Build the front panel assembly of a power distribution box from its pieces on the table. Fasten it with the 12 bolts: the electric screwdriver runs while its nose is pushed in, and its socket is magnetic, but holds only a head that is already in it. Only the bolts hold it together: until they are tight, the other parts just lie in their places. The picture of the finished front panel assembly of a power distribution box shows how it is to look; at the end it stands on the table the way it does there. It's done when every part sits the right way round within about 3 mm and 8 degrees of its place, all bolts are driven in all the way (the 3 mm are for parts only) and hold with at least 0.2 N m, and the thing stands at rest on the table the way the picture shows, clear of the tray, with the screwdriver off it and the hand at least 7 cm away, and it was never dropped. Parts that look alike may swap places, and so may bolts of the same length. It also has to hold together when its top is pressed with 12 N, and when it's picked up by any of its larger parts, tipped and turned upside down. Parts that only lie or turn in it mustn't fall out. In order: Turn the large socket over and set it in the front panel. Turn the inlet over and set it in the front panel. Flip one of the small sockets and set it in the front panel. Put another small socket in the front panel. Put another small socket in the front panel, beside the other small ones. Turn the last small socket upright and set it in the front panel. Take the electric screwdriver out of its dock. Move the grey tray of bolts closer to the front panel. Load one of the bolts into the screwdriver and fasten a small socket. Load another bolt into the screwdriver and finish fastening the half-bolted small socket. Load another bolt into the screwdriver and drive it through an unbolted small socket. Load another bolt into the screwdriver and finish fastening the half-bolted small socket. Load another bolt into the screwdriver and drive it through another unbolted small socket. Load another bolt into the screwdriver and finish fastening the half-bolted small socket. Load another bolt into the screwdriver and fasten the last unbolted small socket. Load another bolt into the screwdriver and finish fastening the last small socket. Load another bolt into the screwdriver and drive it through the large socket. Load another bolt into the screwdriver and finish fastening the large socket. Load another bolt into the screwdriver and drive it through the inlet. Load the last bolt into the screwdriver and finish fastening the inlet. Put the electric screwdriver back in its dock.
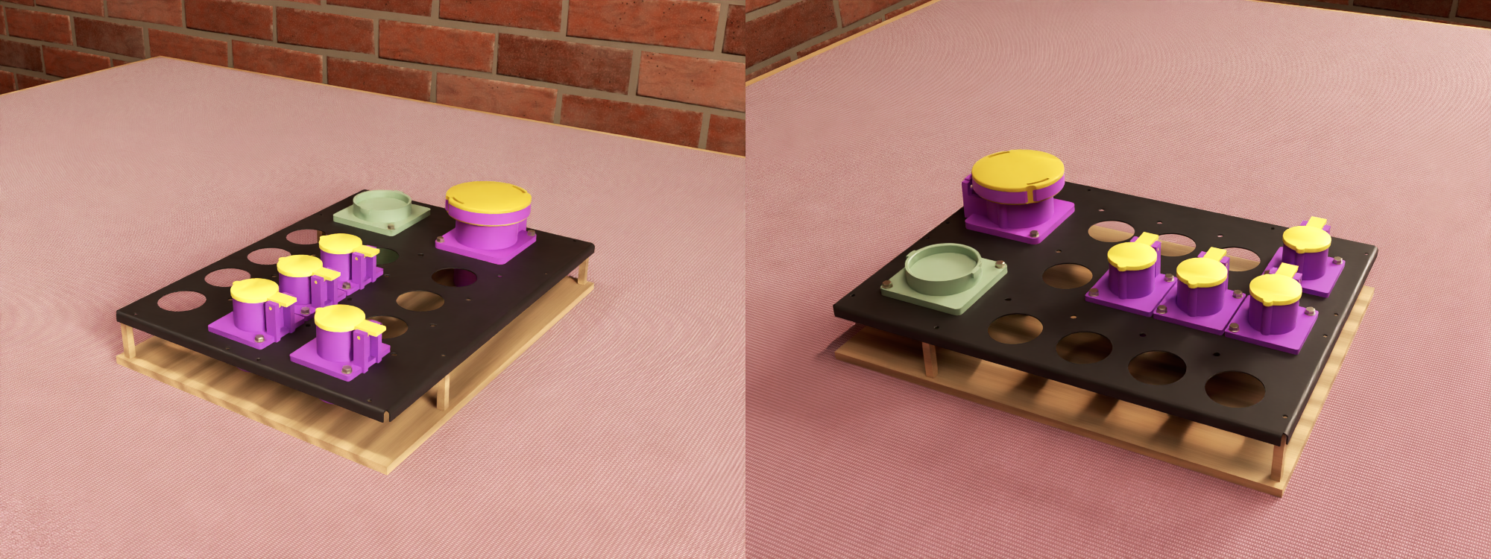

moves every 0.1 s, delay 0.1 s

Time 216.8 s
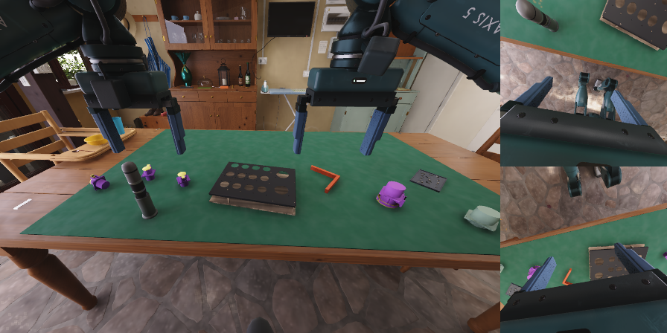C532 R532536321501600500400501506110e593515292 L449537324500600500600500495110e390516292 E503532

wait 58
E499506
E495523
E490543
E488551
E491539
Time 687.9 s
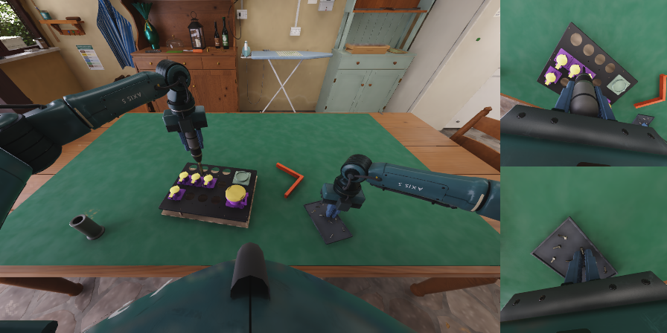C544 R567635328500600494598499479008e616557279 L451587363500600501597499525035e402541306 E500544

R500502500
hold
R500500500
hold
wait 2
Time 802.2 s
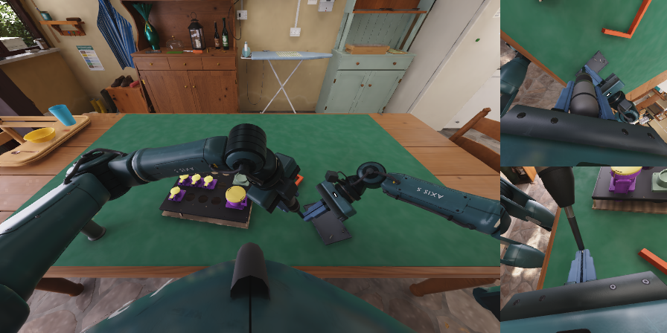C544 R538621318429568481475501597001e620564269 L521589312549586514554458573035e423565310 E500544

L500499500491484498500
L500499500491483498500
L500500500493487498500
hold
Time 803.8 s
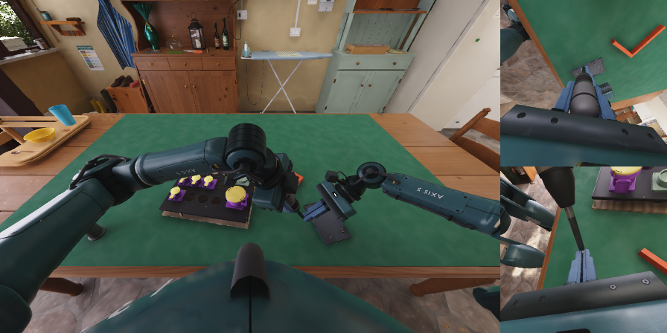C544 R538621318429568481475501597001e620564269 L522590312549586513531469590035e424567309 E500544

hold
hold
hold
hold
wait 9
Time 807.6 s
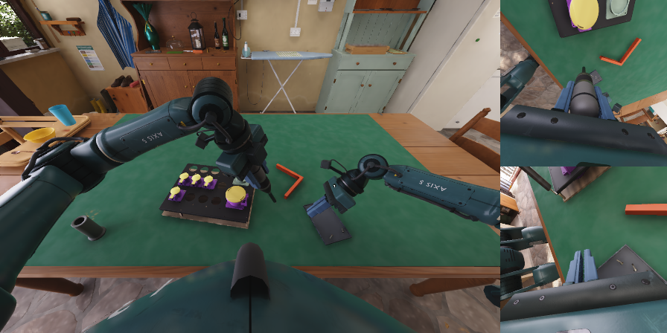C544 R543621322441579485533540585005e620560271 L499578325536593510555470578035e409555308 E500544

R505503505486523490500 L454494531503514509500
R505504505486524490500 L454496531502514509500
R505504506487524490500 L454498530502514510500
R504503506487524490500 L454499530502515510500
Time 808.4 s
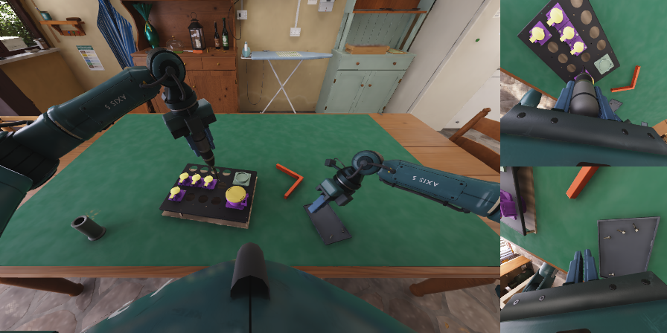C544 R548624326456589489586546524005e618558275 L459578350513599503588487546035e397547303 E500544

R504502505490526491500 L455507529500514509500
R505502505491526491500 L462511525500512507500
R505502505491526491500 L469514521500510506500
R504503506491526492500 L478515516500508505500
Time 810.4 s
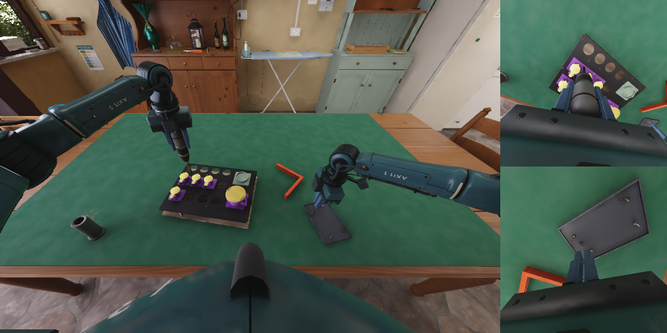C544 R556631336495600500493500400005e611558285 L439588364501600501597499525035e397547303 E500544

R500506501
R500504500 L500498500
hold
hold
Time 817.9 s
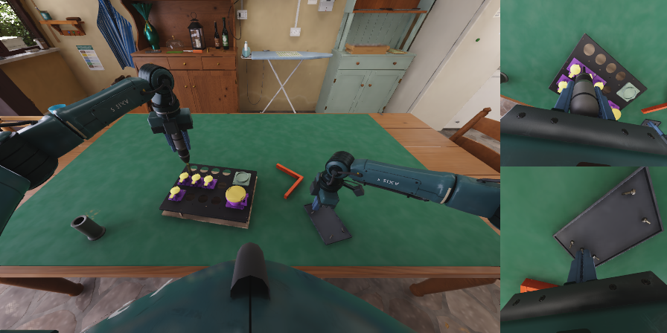C544 R556636336496600501486500401002e610560286 L439590364500600501597500525035e397548303 E500544

L500500500
L500501500
L500501500
L500501500
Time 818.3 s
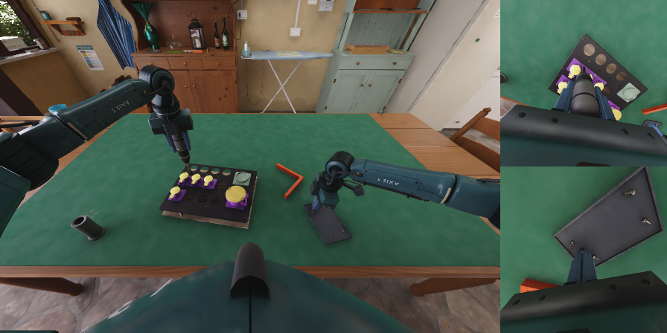C544 R556636336496600501486500401002e610560286 L439591364500600501597500525035e397548303 E500544

L500501500
L500502500
L500502500
L500501500
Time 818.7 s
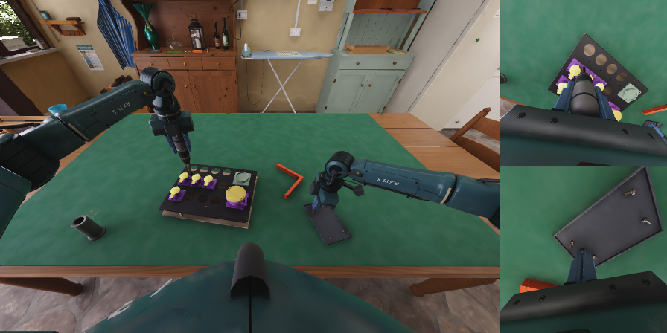C544 R556636336496600501486500401002e610560286 L439592365500600501597500525035e397549303 E500544

L500501500
L500501500
L500499500
hold
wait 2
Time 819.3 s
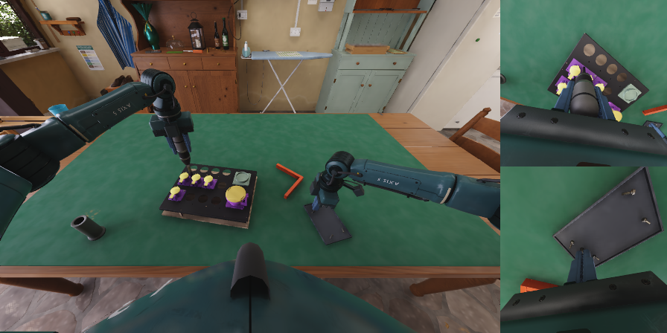C544 R556636336496600501486500401002e610560286 L439592365500600501597500525035e397549303 E500544

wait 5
L500501500
L500503500
L500505500
L500506500
L500506500
hold
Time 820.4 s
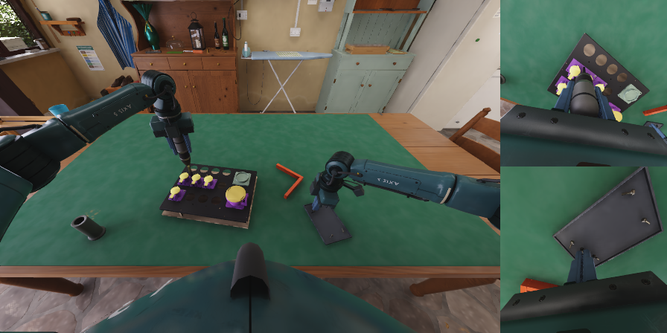C544 R556636336496600501486500401002e610560286 L439593365500600501597500525035e397549304 E500544

hold
hold
L500505500
hold
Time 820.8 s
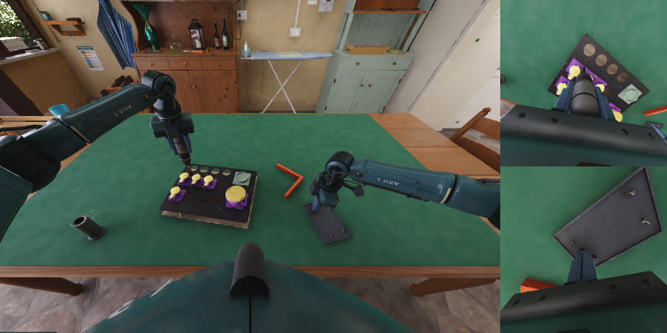C544 R556636336496600501486500401002e610560286 L439593365500600501597500525035e397550304 E500544

hold
hold
L500505500
hold
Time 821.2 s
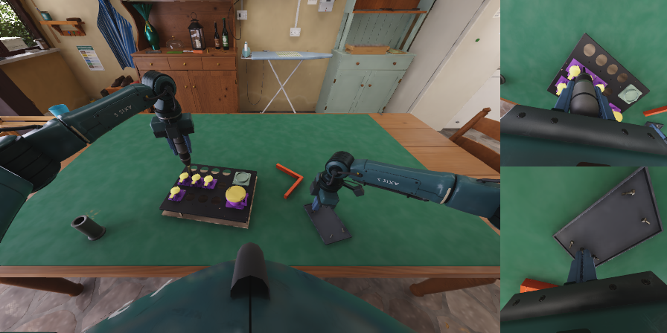C544 R556636336496600501487500401002e610560286 L439593365500600501597500525035e397550304 E500544

hold
L500505499
hold
L500505500
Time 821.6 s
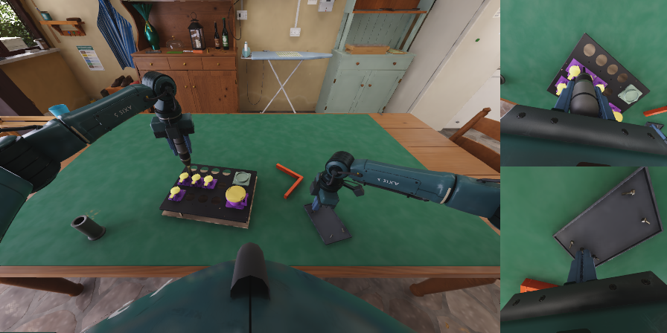C544 R556636336496600501487500401002e610560286 L439594365499600501597500525035e397550303 E500544

L500505500
L500505500
L500505500
hold
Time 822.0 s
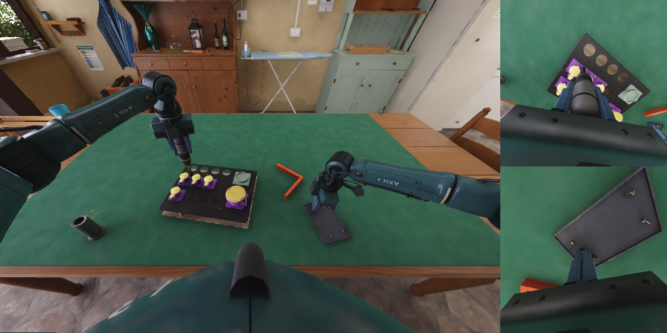C544 R556636336496600501486500401002e610560286 L439594365499600501597500525035e397550303 E500544

hold
hold
L499505500
hold
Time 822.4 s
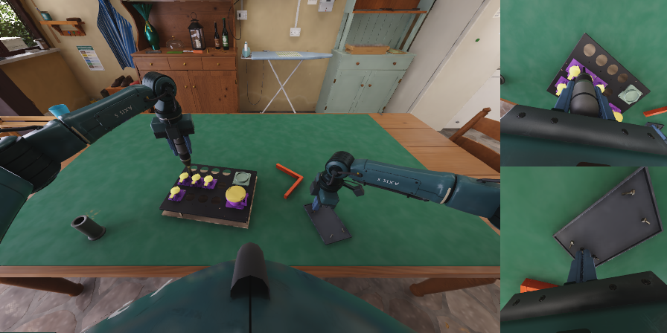C544 R556636336496600501486500401002e610560286 L439594365500600501597500525035e397550303 E500544

hold
hold
hold
hold
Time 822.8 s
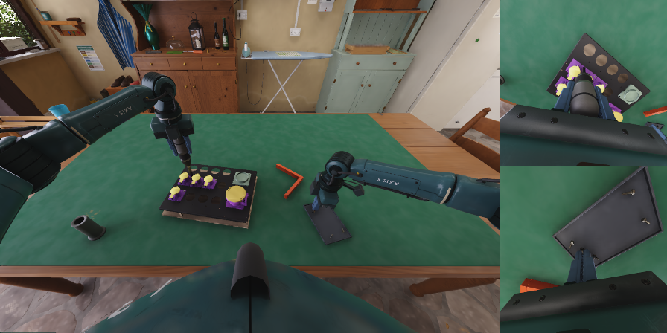C544 R556636336496600501486500401002e610560286 L439594365500600501597500525035e397550303 E500544

hold
hold
hold
hold
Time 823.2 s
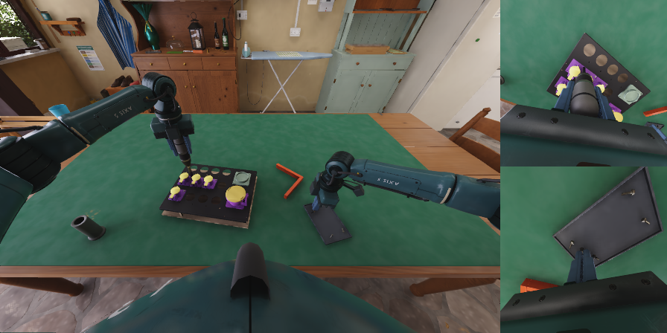C544 R556636336496600501486500401002e610560286 L439594365500600501597500525035e397550303 E500544

hold
hold
hold
hold
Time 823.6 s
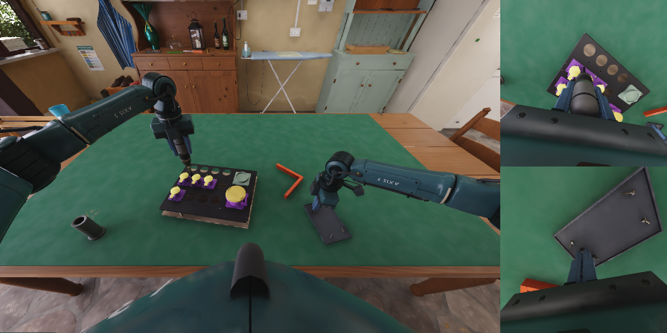C544 R556636336496600501486500401002e610560286 L439594365500600501597500525035e397550303 E500544

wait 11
R500499500
R500496500 L500502500
R500493500500497500500 L500498500
R499492499500494501500 L500494500
R498491498500490502500 L500488499
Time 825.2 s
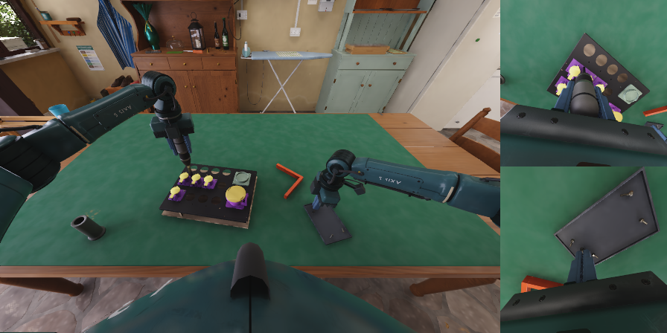C544 R556634336495600500491500400002e611559285 L439593364500600501597500525035e397550303 E500544

R497490496501485504500 L501478499
R496492495501479505500 L506472496
R496495495501475505500 L513472492501501498500
R496497495502473506500 L521473487501502497500
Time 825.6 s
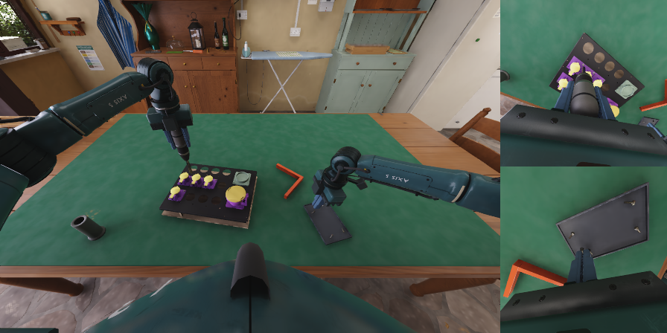C544 R554631334489599499519501402002e612558284 L441584363501600501597499524035e398546304 E500544

R496497495503472507500 L527475482501502496500e499486500
R495498494503472507500 L536480477501503494500
R495498495504472507500 L541487473502503493500
R494498495504471507500 L546493469502504493500
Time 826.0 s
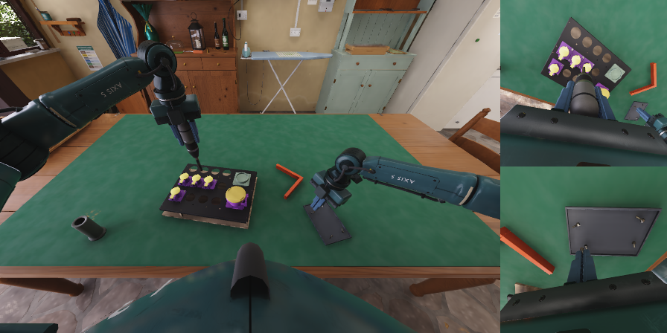C544 R552630332480598497556509418002e614558282 L455576354509600503597491521035e398543304 E500544

R495497494505471507500 L548493467502504493500
R495497494506472507500 L549494467502504493500
R495497495506473508500 L548496467502503493500e511501507
R495497495507473508500e503499497 L548499468502503493500
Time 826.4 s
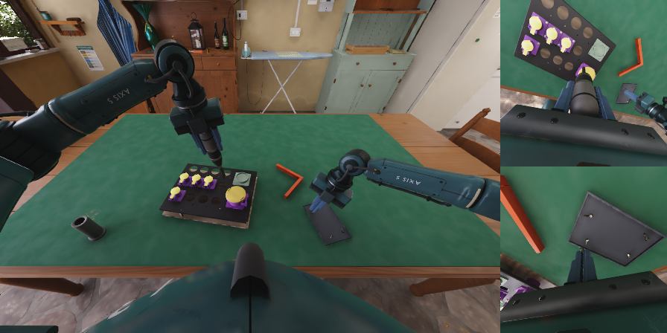C544 R550628330471596494582522448002e615558280 L476573340518598506597481515035e401543306 E500544

R495497494507472508500 L548499468502504493500
R494495495508473508500 L549499468502504493500
R495499493509473508500 L549503467502503493500
R496497494510473508500 L548503469503503493500
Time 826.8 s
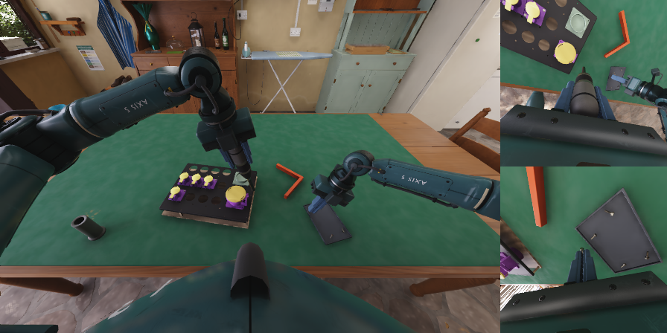C544 R548627328463592492592536487002e616558278 L496574326528596508595471509035e410544310 E500544

R495497494510474509500 L546505470503503493500e528511509
R495496495510474509500 L542507474502503494500
R495497494511474509500 L537510478502503494500
R495497494511474509500 L529511484502502496500
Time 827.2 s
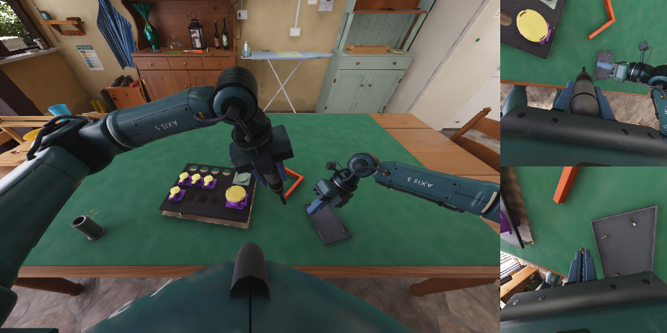C544 R546626325455588490584547527002e618559276 L514577315537592510593463504035e422548313 E500544

R495497494512475509500 L521512489501501497500
R495497495513475509500 L514509495
R495497494513475510500 L507507499
R495496494514475510500 L503504501
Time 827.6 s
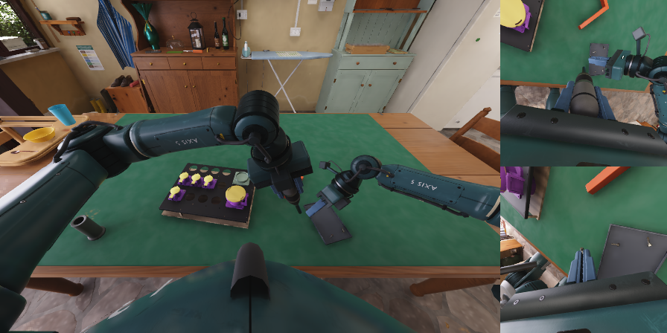C544 R544624323447584487561548563002e618560274 L521582312539591511592460503035e427551314 E500544

R495496494514476510500
R494496494515477510500
R495496494515477511500
R495496495516477511500
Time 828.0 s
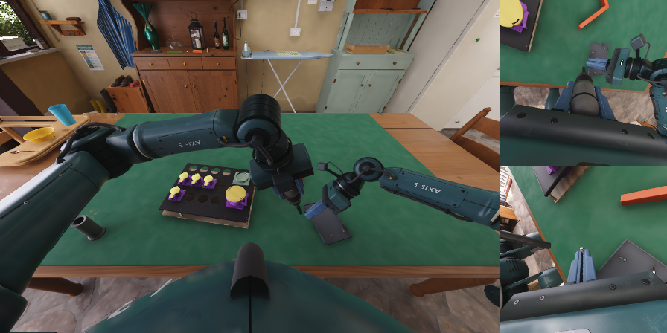C544 R541623321440578485528538588002e619562271 L521582312539591510592460503035e427551314 E500544

R496496495516478510500
R495496495516479510500
R495496495516479511500
R496497495515482510500
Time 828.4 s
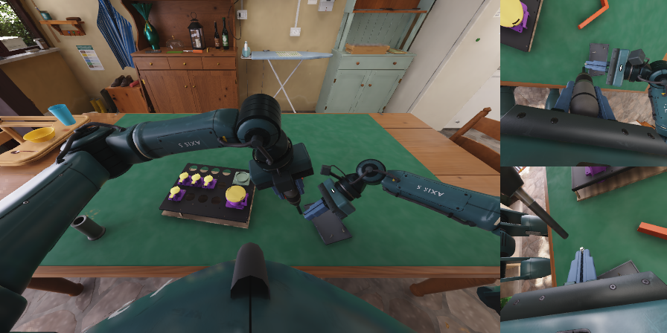C544 R539621319433572483493518598002e620563270 L521582312539591511592460503035e427551314 E500544

R497497496513485508500e501500498
R497498497510489506500
R498499498506493504500
R499500498503496502500
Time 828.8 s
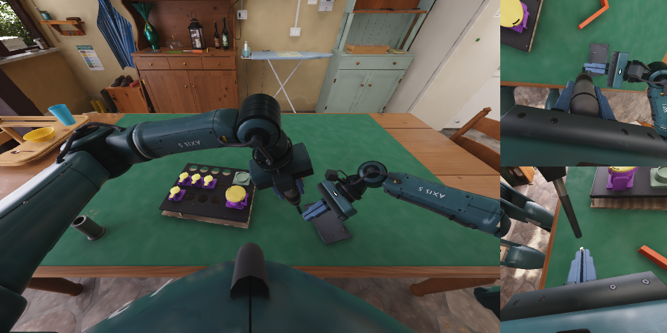C544 R538620318430569481476502597002e620564269 L521582312539591511592460503035e427551314 E500544

hold
hold
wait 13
L501500499
L504504498501501499500
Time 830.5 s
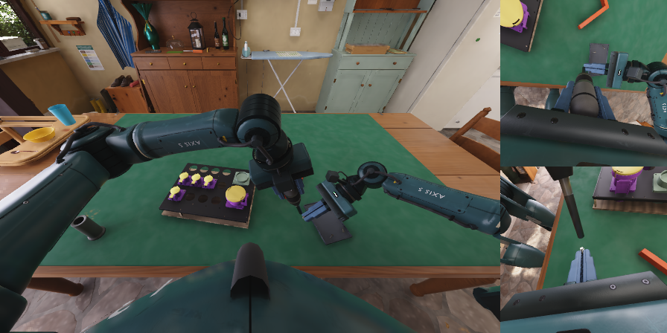C544 R538620317430568481474500597002e620564269 L521582312539591511592460503035e427551314 E500544

L507507498
L507508498
L505507499
L503505500
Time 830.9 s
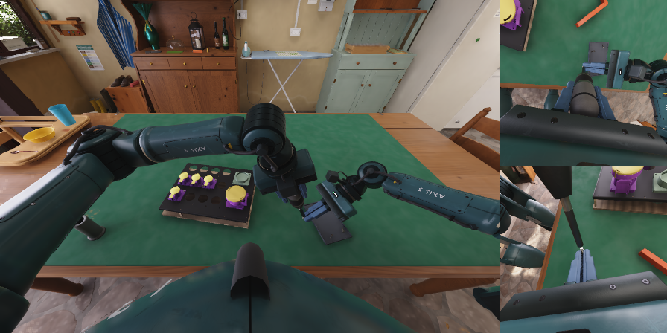C544 R538620317430568481474500597002e620564269 L524586312540591511592460502035e429553314 E500544

L502502501
L501501500
L500501500
L499501500
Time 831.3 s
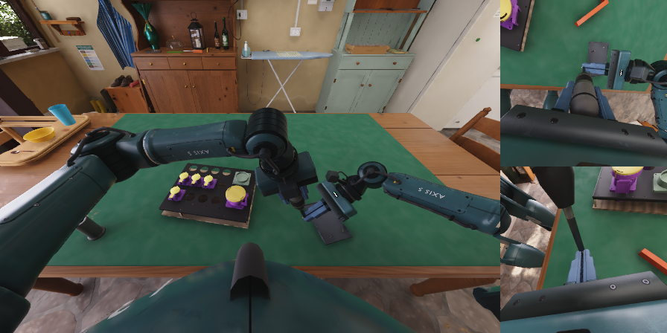C544 R538620317430568481474500597002e620564269 L524587312540591511591460502035e429554314 E500544

L498501500
L498501499
hold
L499500499
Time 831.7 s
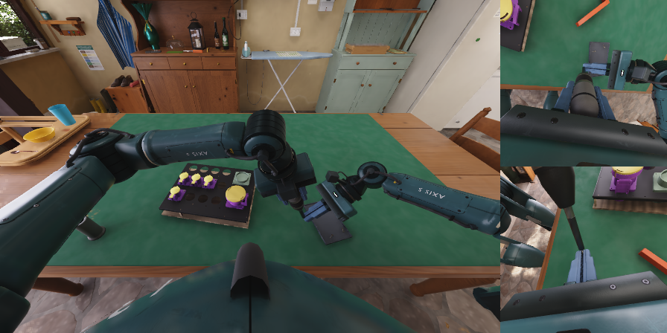C544 R538620317430569481474501597002e620564269 L524588312540591511591460502035e429554314 E500544

L499500500
L500500500
L500500500499497500500
R500499500 L499500499497491497500
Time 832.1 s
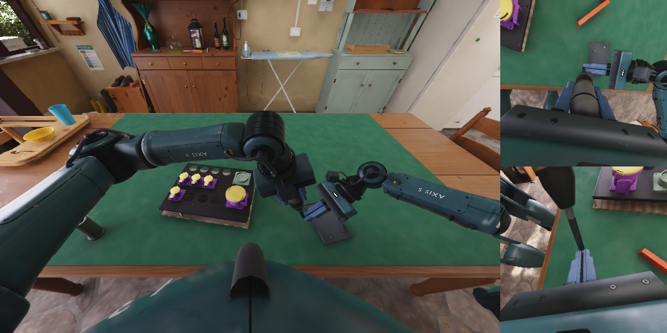C544 R538620317430569481474501597002e620564269 L524588312540591511591459503035e428554314 E500544

L497501499494485494500
L496501499493483493500
L496501499493483493500
L496501499492484493500
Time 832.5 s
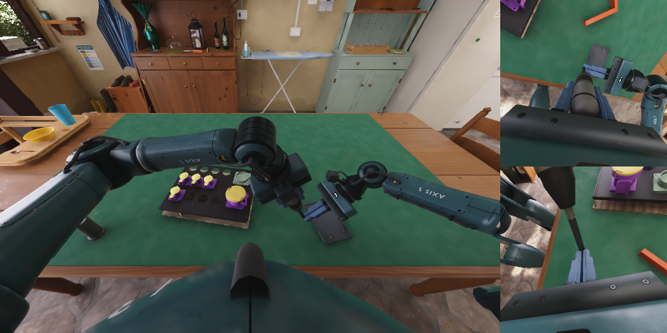C544 R538620317430568481474500597001e620564269 L522589311546588513584453528035e424559312 E500544

R500500500 L496501500492484494500
L498500500492483496500
L500499500491483498500
L501499500491483498500
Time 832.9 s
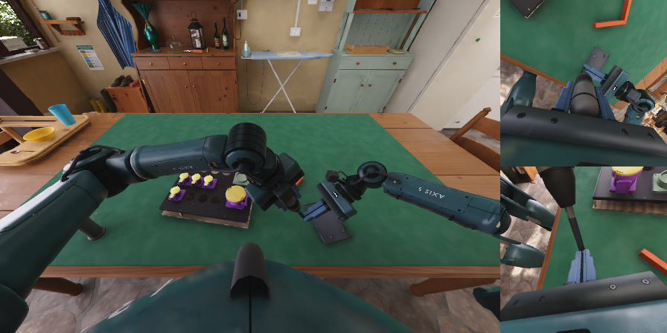C544 R538620317430568481474500597001e620564269 L522589311548587513571453553035e423562311 E500544

L500499500491484497500
L500499500491484497500
L500499500491484498500
L501499500491484498500
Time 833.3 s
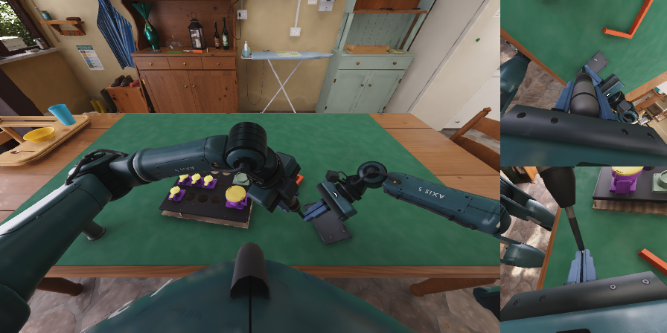C544 R538620317430568481474501597002e620564269 L522589312548587513556458571035e423564310 E500544

L500500500491483497500
L500500500491484497500
L500499500493486498500
L501499500496492499500
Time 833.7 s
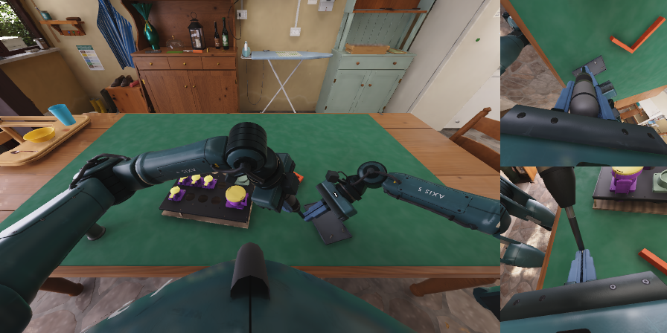C544 R538620317430569481474501597001e620564269 L522589312548587513534468588035e424567310 E500544

hold
hold
hold
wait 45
R499500500500500500514
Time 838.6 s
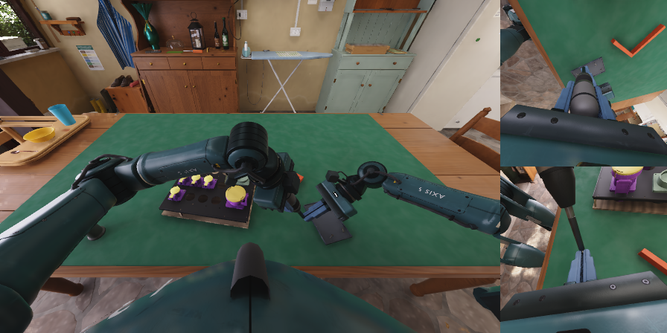C544 R538620317430569481474500597002e620564269 L522589312548587513532469589035e425567310 E500544

R499500500500500500507
hold
hold
R501500500
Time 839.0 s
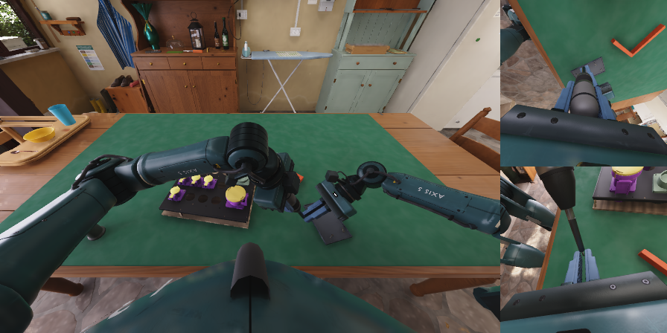C544 R538620318430569481474500597008e620564269 L522589312548587514532468589035e425567310 E500544

R502499500
R503498501 L499498500
R504497502497503499500 L499497500
R505497503495506497500 L497495500
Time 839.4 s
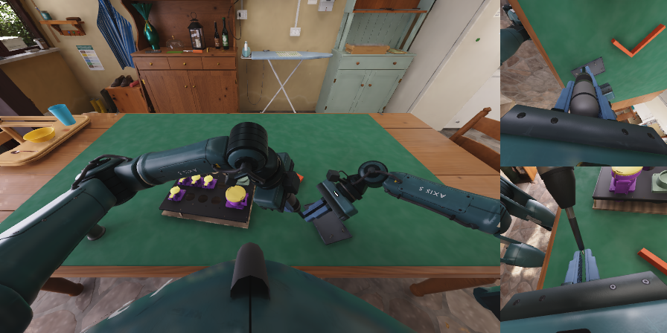C544 R539619318430569481476502597008e620563269 L522589312548587513532468589035e424567310 E500544

R506498503491509495500 L494492500500501500500
R506498503488512494500 L490489502501502501500
R505500504485515492500 L483486506501504503500
R504502504483518491500 L475484510502505504500
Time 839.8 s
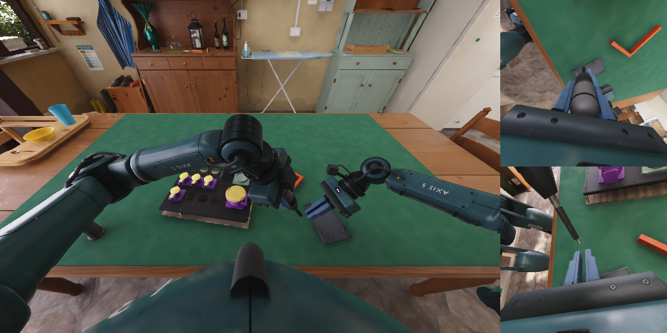C544 R541619319433571481494520598008e620562269 L518585313547587513535468588035e421564310 E500544

R502503504482520490500 L467484514503508506500
R502503504483521490500 L462485518503510507500
R503503504483521490500 L457488522503511508500
R504504504483521490500 L454491524503512509500
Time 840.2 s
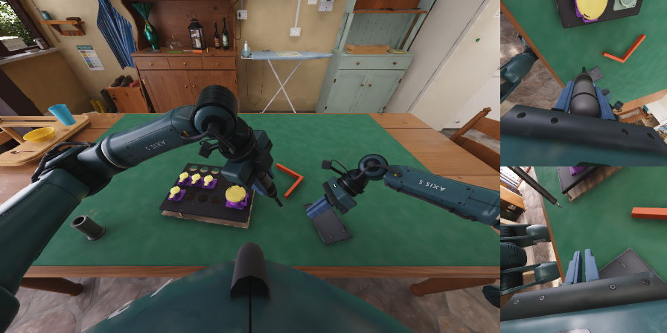C544 R542620321437576482522540589008e620561271 L505579319541591511547469582035e414559309 E500544

R504504504483521490500 L453493524503512509500
R504503504484522490500 L453493525503512509500
R503503504484522490500 L453494526503513509500
R503503504484522490500 L454496526502513508500
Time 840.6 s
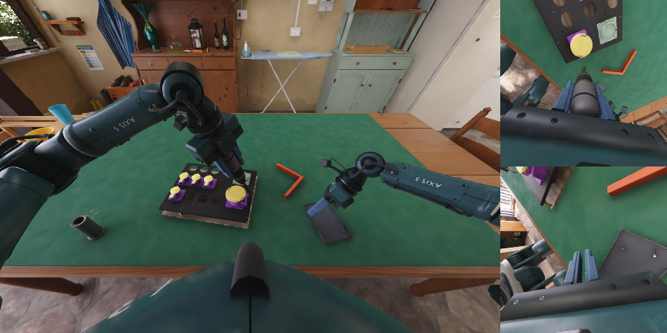C544 R544622323443580482557554561008e619560274 L482577331529595508567474569035e400553304 E500544

R504504505485523490500e497494507 L453498525502513508500
R504503505486523490500 L452500524502513508500
R503503505486524490500 L451501524501514509500
R503504504486524490500 L451502525500514509500
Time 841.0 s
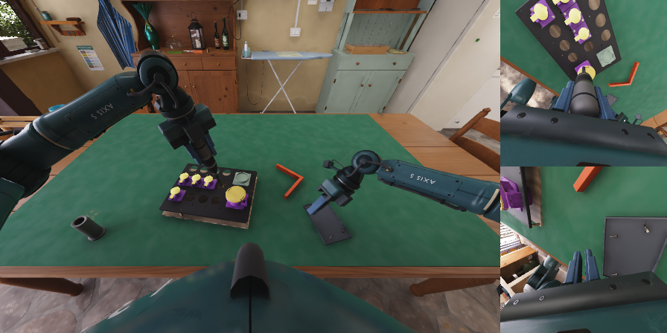C544 R546624324449584482580554526008e617559276 L462577341518598505582482554035e393550300 E500544

R503503504486524490500 L451502525500513508500e488487493
R503503504487524490500e497497507 L452504524501513508500
R503503504487524490500 L453505523501513508500
R504502505488524490500 L457508520500512507500
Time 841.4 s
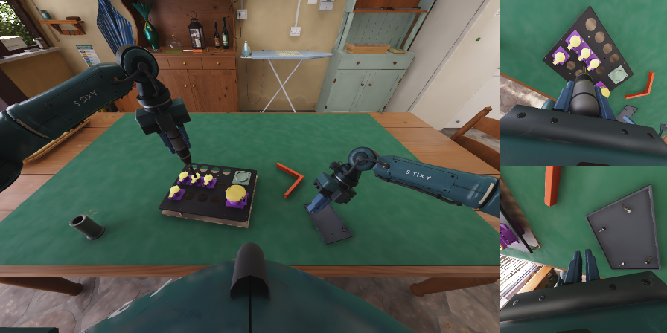C544 R547624326455588482589543486008e616557279 L441579351508600503592492537035e389545297 E500544

R504504504488525490500 L465513516499510506500
R504503504489525490500 L473515512499508505500
R504503504490525490500 L482515508500505503500
R504503504490526490500 L489512504500503502500
